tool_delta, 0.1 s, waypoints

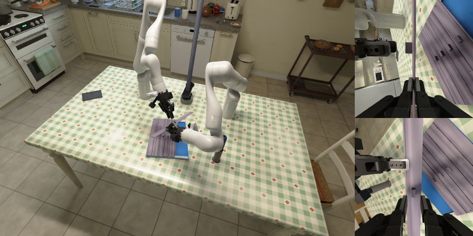R -15 741 761, 36 85 -39, -58 53 62, 24. L -16 777 675, -62 46 64, 31 89 -34, 3. Camera 1705, 3 71 70, 100 -4 0

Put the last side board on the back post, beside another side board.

R499499526497500500500 L500500500500500500497
